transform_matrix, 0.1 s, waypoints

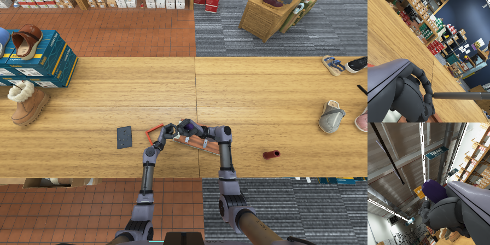R 382 34 1076, -53 82 20, 78 39 49, 0, tips 35 64 103, 21 39 66, 5 38 66, -11 33 62, -26 31 60. L 470 35 886, 34 -93 -13, -91 -36 18, 0, tips 15 -41 108, 21 -51 109, 5 -43 67, -12 -41 60, -27 -39 55. Base. Head 0 69. Camera 216 0 1645, 36 0 -93, 0 -100 0
right matrix: -0.326 0.780 -0.533 0.382 -0.418 0.387 0.822 0.034 0.848 0.491 0.200 1.076; gripper: 0.000; thumb: 0.035 0.064 0.103; index: 0.021 0.039 0.066; middle: 0.005 0.038 0.066; ring: -0.011 0.033 0.062; little: -0.026 0.031 0.060
left matrix: 0.219 -0.914 0.342 0.470 -0.061 -0.363 -0.930 0.035 0.974 0.183 -0.135 0.886; gripper: 0.000; thumb: 0.015 -0.041 0.108; index: 0.021 -0.051 0.109; middle: 0.005 -0.043 0.067; ring: -0.012 -0.041 0.060; little: -0.027 -0.039 0.055
base: 0.000 0.000 0.000
head: 0.000 1.200

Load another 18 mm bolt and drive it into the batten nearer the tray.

right matrix: -0.334 0.781 -0.528 0.382 -0.415 0.381 0.826 0.034 0.846 0.495 0.197 1.076; thumb: 0.035 0.065 0.102; index: 0.022 0.045 0.059; middle: 0.005 0.047 0.057; ring: -0.012 0.041 0.053; little: -0.028 0.040 0.047
left matrix: 0.219 -0.914 0.342 0.470 -0.061 -0.362 -0.930 0.035 0.974 0.183 -0.135 0.888; thumb: 0.016 -0.044 0.107; index: 0.021 -0.047 0.107; ring: -0.011 -0.040 0.061; little: -0.027 -0.039 0.054
head: 0.004 1.200
